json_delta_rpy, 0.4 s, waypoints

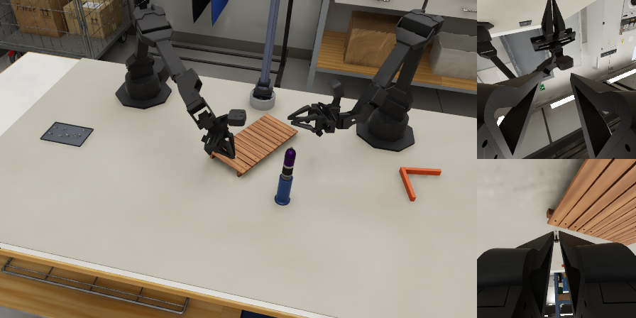R 406 -29 79, -2 55 -84, -100 0 3, 6. L 333 134 196, 34 -94 1, 91 33 26, 36. Camera 1261 138 887, -72 -12 -69, -21 98 4

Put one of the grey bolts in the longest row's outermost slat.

{"right": {"position": {"x": -0.5, "y": 24.8, "z": -16.6}, "rotation": {"roll": 3.1, "pitch": 0.0, "yaw": -0.3}, "grip": 0.03}, "left": {"position": {"x": -0.5, "y": 0.0, "z": 0.0}, "rotation": {"roll": -0.2, "pitch": -0.1, "yaw": 0.5}}}
